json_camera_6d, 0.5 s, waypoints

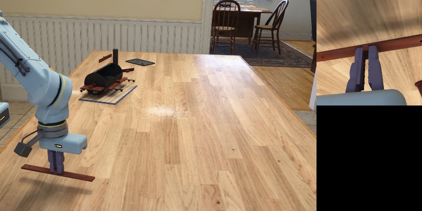R -246 147 873, -3 94 34, -96 -12 24, 7. Base. Camera 488, 3 -94 -34
{"arm": {"position": [-0.246, 0.147, 0.873], "rotation": [-0.267, 0.318, -0.910, -0.963, -0.116, 0.242], "gripper": 0.007}, "base": [0.000, 0.000, 0.000]}

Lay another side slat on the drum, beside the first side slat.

{"arm": {"position": [-0.237, 0.120, 0.872], "rotation": [-0.785, 0.183, -0.592, -0.619, -0.286, 0.732], "gripper": 0.005}, "base": [0.000, 0.000, 0.000]}
